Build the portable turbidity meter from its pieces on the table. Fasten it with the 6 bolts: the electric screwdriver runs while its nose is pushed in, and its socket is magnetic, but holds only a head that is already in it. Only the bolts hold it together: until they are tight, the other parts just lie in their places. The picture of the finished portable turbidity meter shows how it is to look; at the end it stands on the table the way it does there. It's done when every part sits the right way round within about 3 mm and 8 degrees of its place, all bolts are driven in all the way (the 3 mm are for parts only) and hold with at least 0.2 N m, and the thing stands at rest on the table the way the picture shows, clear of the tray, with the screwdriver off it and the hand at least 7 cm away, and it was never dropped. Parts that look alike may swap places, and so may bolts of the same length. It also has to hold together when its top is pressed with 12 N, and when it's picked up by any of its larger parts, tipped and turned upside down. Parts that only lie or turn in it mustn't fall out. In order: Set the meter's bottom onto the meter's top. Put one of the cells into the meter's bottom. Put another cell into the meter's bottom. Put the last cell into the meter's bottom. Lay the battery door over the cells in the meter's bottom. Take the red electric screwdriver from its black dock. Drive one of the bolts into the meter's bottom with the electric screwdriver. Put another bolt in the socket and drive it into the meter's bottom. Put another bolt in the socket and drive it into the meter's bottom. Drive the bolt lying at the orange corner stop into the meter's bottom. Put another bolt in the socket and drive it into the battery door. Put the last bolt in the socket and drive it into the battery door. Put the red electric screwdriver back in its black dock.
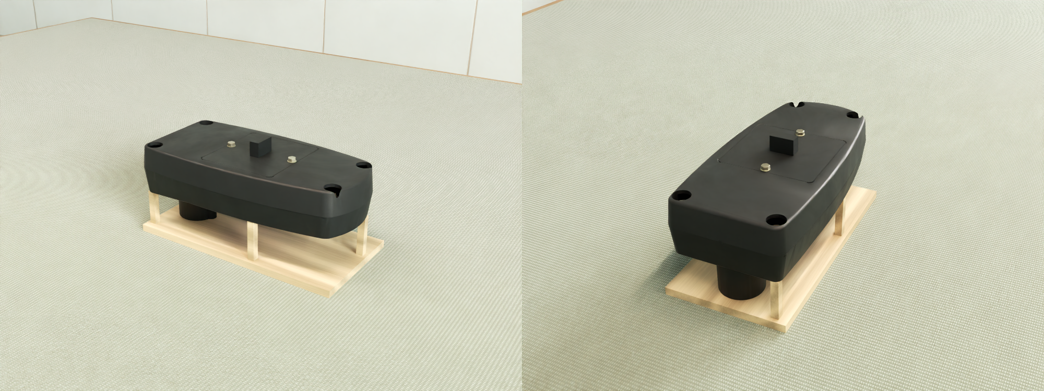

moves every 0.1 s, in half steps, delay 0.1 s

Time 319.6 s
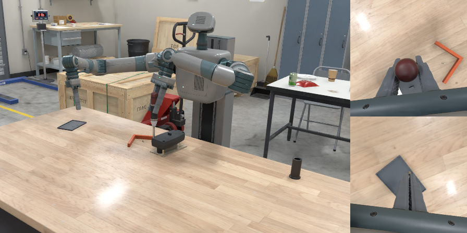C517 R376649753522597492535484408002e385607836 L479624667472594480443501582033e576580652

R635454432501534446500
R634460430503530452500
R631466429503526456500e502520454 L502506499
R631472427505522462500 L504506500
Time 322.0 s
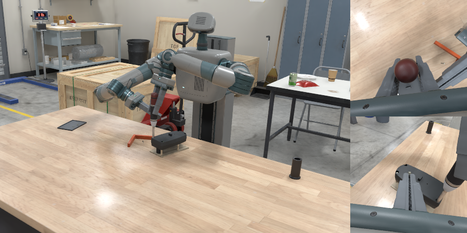C517 R491641690585547477473500404002e405635780 L479625667472594481443500582033e576581652

R572564481 L504506499
R553556486
R529546493
R512532498
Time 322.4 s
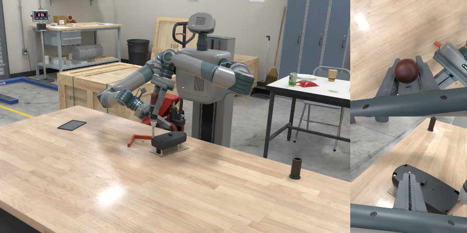C517 R502651687585547477473500404002e410640777 L479625667471594481443500582033e577582652

R503522501
hold
R501508502 L502508499
L504506499
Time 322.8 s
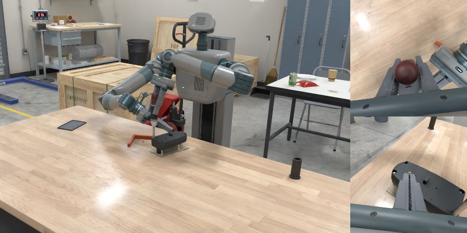C517 R502654686585546476473500404002e410642778 L479625667472594480443500582033e576581652

hold
hold
hold
hold
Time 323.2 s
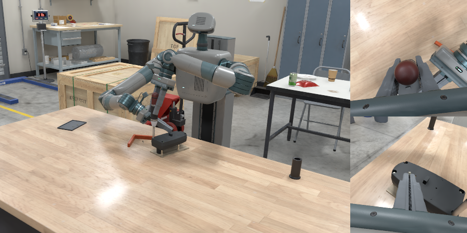C517 R502654686586546476473500404002e410642778 L479625667471594480443500582033e576582652

R501508502501500504500 L499508498
L502506499
hold
hold
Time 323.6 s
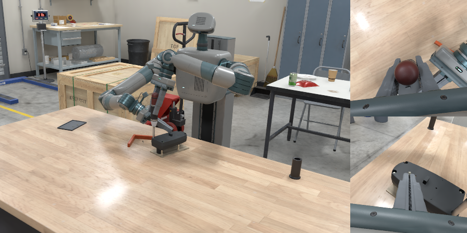C517 R503654686585546476473500404002e410642777 L479626667472594480443500582033e576582652

hold
L501506497
L502506499
L500504500
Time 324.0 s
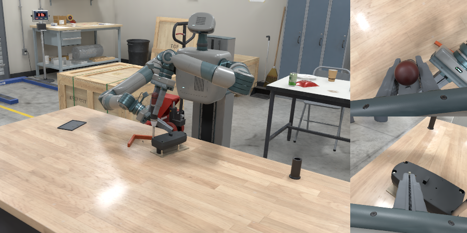C517 R503654686585546476473500404002e410642777 L479626667472594480443501582032e576581652

hold
hold
hold
hold
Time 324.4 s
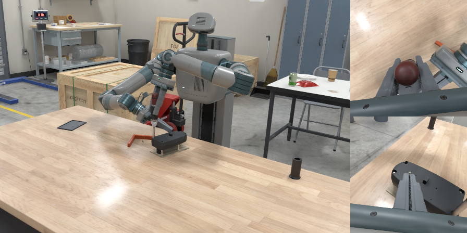C517 R503654686585546476473500404002e410642777 L479626667472594481443500582033e576582652

hold
hold
hold
L502506499
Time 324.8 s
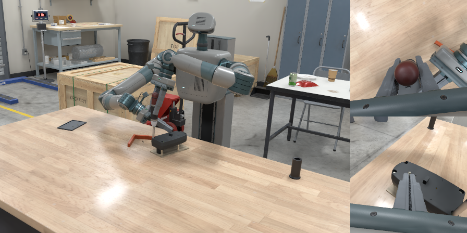C517 R503654686585546476473500404002e410642777 L479626667471594481443500582033e576582652

hold
hold
hold
hold
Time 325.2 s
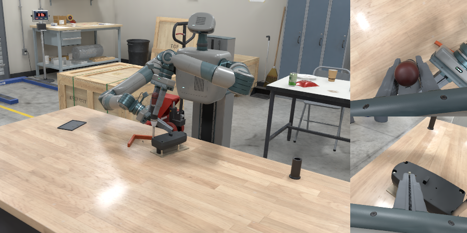C517 R503654686585546476473500404002e410642778 L479626667471594480443500582033e576582652

hold
hold
hold
hold
